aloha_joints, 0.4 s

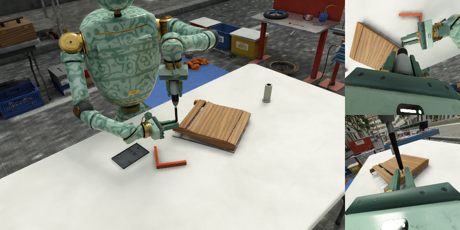R joints 44 9 -42 68 128 -67 115, 520 81 142, -1 99 -11, 100 1 0, 14. L joints 99 21 -76 86 137 -131 82, 521 90 295, 0 0 -100, -50 -87 0, 36. Torso joints 304. Base. Camera 1468 -292 893, -77 30 -57, 40 92 -6
[1.735, 0.375, -1.332, 1.500, 2.400, -2.284, 1.436, 0.33, 0.769, 0.158, -0.725, 1.193, 2.235, -1.173, 2.001, 0.13, 0.304, 0.000, 0.000, 0.000]

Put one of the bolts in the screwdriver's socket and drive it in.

[1.758, 0.375, -1.338, 1.494, 2.425, -2.292, 1.440, 0.24, 0.768, 0.159, -0.724, 1.191, 2.237, -1.176, 1.998, 0.13, 0.304, 0.000, 0.000, 0.000]
